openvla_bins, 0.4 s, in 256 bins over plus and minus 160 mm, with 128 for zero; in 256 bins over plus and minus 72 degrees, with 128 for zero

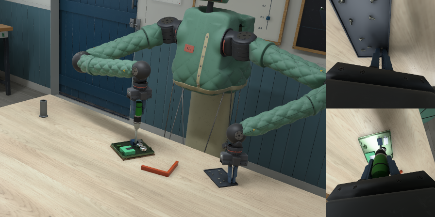R -120 17 1934, -10 93 35, 86 -10 50, 36. L 300 313 1768, -7 99 15, 99 6 12, 8. Base. Camera 898, 9 -93 -35

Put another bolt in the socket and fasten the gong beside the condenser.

128 128 128 128 128 128 62 128 129 128 128 128 128 25 128 128 128
